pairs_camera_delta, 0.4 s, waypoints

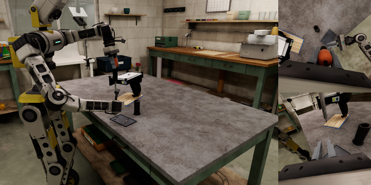R -157 79 1253, -17 3 98, 98 -7 17, 17. L -141 -159 1224, 24 94 23, -31 30 -90, 34. Base. Camera 1336, 0 -95 -32

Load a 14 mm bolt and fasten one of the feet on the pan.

R: position x=+6 y=+5 z=+0 rotation rx=-18.8 ry=-15.9 rz=-12.9 grip=-4 | L: position x=+18 y=-58 z=+57 rotation rx=+0.4 ry=-13.4 rz=-4.9 grip=-10 | base forward=+0 left=+0 turn_left=+0.0
